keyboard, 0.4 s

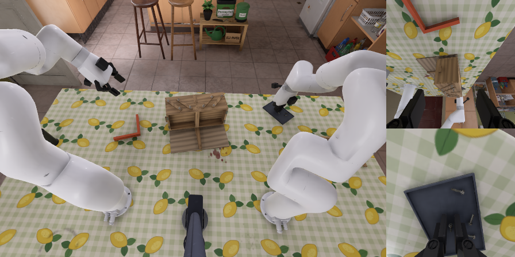R 476 763 648, 0 100 0, 94 0 35, 11. L -326 540 582, 57 82 -2, 4 0 100, 75. Camera 796, 0 83 55, 100 0 0

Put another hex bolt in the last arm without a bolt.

R> f4
